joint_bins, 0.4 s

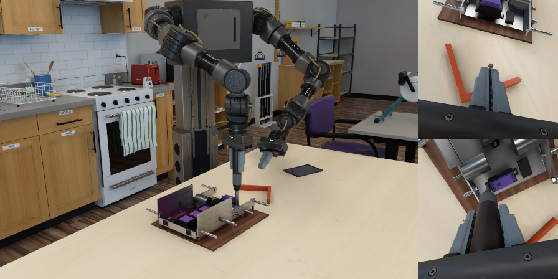R joints 78 17 -113 60 -62 2 40, 598 -222 171, 0 0 -100, -99 -10 0, 30. L joints 51 21 -109 82 1 -9 -122, 474 -23 105, 27 -74 -61, -94 -35 1, 2. Torso joints 929. Base. Camera 1646 -928 602, -84 48 -26, 50 87 -2

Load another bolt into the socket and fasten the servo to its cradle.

128 128 128 128 128 128 128 0 128 127 129 126 129 130 128 1 128 128 128 128
